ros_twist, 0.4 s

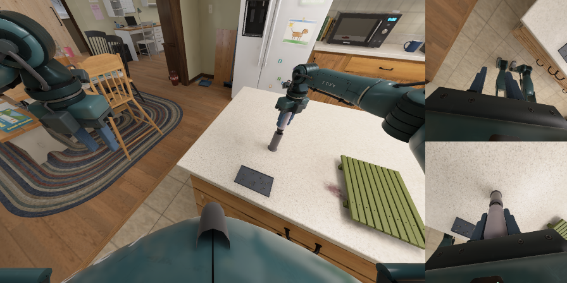R 613 -312 167, 0 0 -100, 30 -96 0, 33. L 346 265 304, 0 0 -100, 0 -100 0, 40. Base. Head 0 45. Camera 112 0 552, 71 0 -71, 0 -100 0

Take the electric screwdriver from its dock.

right_twist: {linear: {x: -0.004, y: 0.001, z: 0.188}, angular: {x: 0.00, y: 0.00, z: 0.00}}
right_gripper: {position: 0.000}
left_twist: {linear: {x: 0.000, y: 0.000, z: 0.000}, angular: {x: 0.00, y: 0.00, z: 0.00}}
left_gripper: {position: 0.040}
cmd_vel: {linear: {x: 0.000, y: 0.000}, angular: {z: 0.000}}
head: {pan: 0.00, tilt: 0.00}
